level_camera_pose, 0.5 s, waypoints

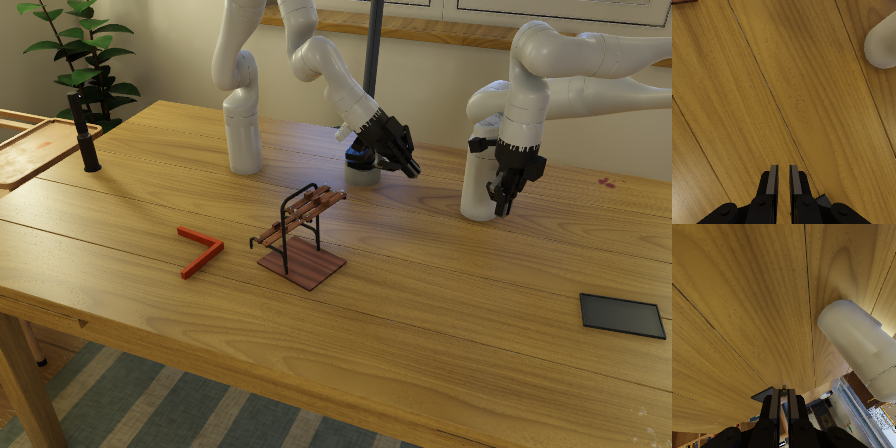R 156 623 1126, 66 74 -12, 52 -34 78, 6. L 322 617 963, -2 100 4, 72 -1 69, 10. Camera 814, 0 57 82, 100 1 0
R539656532566574488552466578006 L581654491498600504572499569010

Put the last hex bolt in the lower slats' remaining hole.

R509655538548587488558479578000 L580653491500600500574500567010
